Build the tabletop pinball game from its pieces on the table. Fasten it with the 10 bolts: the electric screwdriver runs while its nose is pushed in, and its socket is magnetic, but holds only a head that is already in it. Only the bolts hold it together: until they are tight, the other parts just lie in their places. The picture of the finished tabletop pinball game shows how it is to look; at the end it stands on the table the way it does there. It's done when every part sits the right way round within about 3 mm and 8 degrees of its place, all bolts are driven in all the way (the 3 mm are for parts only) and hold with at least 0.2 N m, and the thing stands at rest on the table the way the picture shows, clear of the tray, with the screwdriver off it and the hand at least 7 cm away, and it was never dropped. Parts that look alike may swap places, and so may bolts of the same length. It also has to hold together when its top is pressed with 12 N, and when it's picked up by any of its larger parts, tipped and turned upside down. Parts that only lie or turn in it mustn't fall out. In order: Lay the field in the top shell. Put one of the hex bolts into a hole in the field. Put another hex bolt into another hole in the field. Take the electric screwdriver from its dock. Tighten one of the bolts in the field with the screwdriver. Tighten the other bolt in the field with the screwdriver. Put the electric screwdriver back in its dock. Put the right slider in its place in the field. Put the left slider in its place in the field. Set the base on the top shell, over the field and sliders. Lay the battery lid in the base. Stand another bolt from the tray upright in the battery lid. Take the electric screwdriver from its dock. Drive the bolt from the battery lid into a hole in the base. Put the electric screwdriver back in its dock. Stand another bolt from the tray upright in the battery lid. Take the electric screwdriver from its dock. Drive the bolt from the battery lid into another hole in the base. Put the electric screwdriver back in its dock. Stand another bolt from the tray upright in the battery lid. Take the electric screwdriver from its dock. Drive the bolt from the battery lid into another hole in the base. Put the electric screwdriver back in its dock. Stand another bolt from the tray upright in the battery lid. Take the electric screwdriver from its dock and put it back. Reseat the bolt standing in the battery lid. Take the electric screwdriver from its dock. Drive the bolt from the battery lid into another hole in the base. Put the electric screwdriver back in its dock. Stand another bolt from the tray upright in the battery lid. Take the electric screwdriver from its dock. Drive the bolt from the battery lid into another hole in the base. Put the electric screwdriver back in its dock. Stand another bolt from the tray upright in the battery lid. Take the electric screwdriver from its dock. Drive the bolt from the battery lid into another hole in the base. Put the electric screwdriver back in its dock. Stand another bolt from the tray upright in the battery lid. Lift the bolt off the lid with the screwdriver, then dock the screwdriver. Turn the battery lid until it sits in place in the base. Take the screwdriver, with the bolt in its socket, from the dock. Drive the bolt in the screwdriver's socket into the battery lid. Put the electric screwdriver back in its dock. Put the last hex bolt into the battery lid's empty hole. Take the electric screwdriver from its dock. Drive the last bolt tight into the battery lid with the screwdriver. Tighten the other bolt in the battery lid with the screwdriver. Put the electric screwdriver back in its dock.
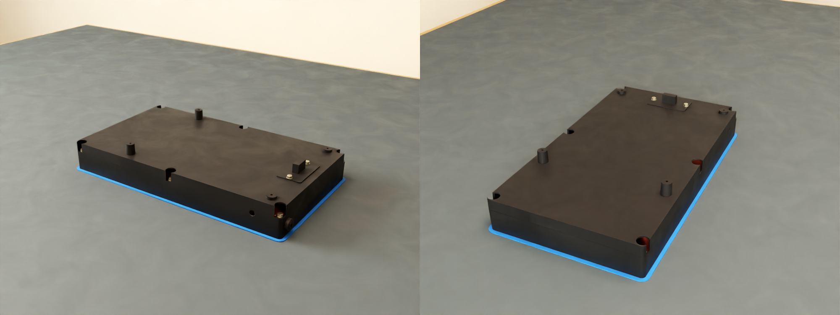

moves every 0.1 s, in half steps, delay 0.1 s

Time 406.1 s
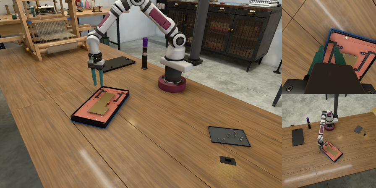C532 R447625474498600500600501490026

R497498597500446500500
R497496597502446501500
R497496597503446499500
R499496598503446499500
R503496600503446499500
